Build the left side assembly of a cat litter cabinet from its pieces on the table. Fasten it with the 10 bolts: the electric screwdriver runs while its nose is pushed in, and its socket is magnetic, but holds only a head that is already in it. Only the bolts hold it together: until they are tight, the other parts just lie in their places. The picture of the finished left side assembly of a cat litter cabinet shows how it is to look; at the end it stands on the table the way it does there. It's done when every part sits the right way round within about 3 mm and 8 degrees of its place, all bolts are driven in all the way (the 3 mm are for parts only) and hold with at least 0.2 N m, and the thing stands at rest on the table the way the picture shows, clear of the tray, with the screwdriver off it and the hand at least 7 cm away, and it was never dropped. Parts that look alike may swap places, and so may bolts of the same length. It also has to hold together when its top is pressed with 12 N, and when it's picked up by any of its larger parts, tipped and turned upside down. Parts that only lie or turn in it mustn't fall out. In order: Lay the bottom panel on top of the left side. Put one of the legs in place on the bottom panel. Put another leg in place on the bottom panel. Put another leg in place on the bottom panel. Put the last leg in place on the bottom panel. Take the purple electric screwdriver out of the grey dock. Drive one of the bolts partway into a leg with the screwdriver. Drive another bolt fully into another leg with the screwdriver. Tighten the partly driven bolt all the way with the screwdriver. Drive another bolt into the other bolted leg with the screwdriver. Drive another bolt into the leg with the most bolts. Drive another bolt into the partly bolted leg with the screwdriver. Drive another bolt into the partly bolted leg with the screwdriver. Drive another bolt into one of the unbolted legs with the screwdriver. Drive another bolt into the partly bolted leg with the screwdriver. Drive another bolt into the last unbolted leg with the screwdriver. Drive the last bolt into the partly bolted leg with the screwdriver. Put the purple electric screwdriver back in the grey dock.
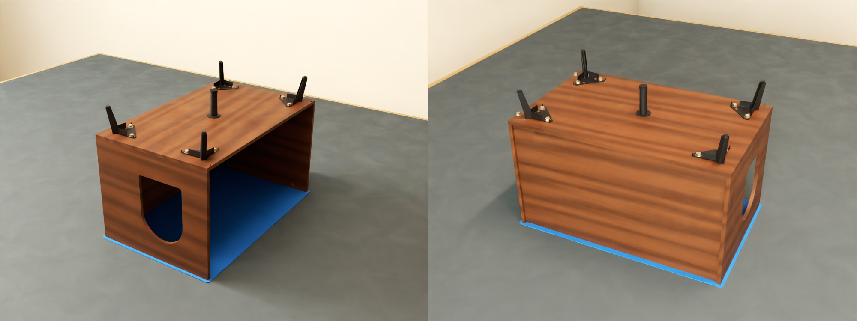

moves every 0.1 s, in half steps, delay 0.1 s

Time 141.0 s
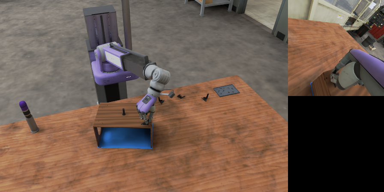C539 R501707456505600494421500439000t516540621i517556621m507532570r492528564l483531556e505664500

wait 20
Rt502511496i501491497
Rt501505498i500496499
Rt500499500i500499500r500501500
Ri501500500r500500499
R498496502t500499500i501500500r500499500
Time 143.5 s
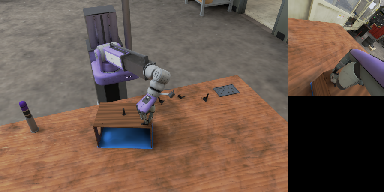C539 R501707456505600494421500439000t516539621i517557621m507532570r492529564l483531556e505664500

Rt500499500i500501500r500499500
Rt500498500i499502500
Rt500494500i498506501m500500503r500501502l500500502
Rt500491500i498508501m500502509r500500503l500499505
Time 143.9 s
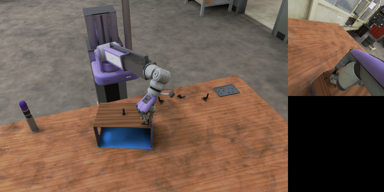C539 R501707456505600494421500439000t516537621i517559622m507532570r492528564l483531557e505664500

Rt500493501m500501511r500501509l499500507
Rm499502511r500502508l499500506
Rm499503508r499502508l499501507
Rm499503506r499502506l500501507
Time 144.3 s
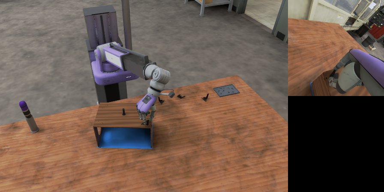C539 R501707456505600494421500439006t515529622i515566623m507534582r492529573l482531564e505664500

Rl500501506
Rm500501502
Rl500501502
Rm500500501
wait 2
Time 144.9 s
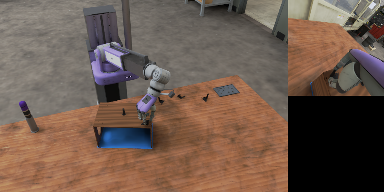C539 R501707456505600494421500439007t515529622i515566623m506536587r491531578l482532570e505664500

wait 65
R498494502
R498482502
R498470502
R498462502
R502462506500498500500
